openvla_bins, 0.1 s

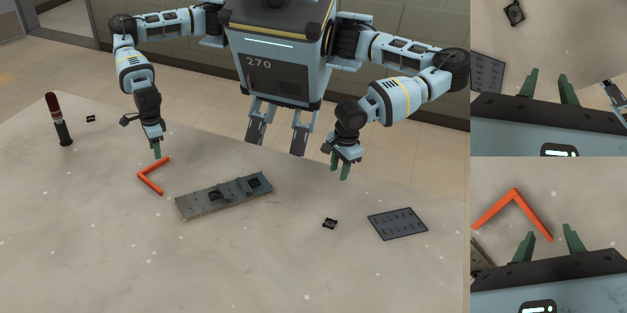R -278 -22 1379, 0 78 63, -41 -57 71, 53. L 319 47 1219, 1 77 64, -42 -57 70, 38. Base. Camera 921, 0 -77 -64

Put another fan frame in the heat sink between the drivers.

115 121 137 128 128 128 124 128 128 128 128 128 128 89 128 128 128
